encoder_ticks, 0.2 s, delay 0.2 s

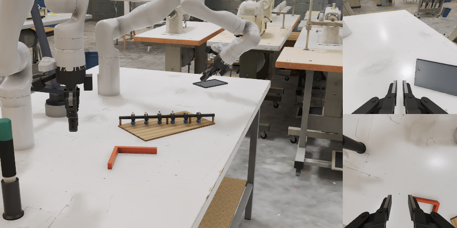R joints 3 14 37 121 -12 48 68, 349 -481 931, 0 -1 -100, -45 89 -1, 34. L joints 10 69 48 71 -12 88 -128, 447 533 828, -67 25 -70, 35 94 0, 11. Camera 946 -1486 1326, -30 90 -31, 95 32 1
2078,2213,2468,3427,1915,2589,2824,34,2157,2829,2597,2852,1911,3044,597,11

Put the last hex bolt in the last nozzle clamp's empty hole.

2078,2213,2468,3427,1915,2589,2824,34,2029,2958,2610,2654,1933,3187,583,11
